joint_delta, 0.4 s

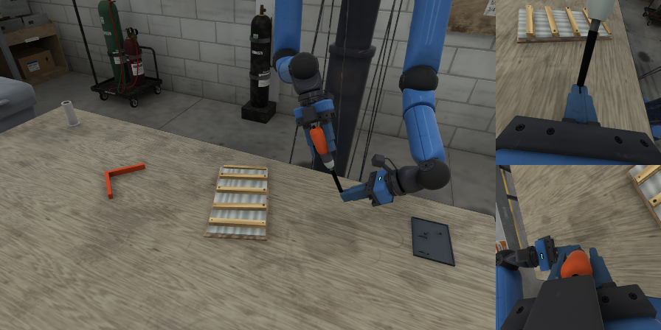R joints -27 5 107 14 -80 33, 497 56 207, 35 44 -82, 1 -88 -47, 39. L joints 14 16 59 51 -92 70, 498 143 75, 0 -80 -60, -100 0 1, 2. Torso joints 762. Base. Camera 1239 183 665, -74 -35 -58, -43 90 1

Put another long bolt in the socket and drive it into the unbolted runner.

R502499502501500500462 L500500501506497500499 B500500500
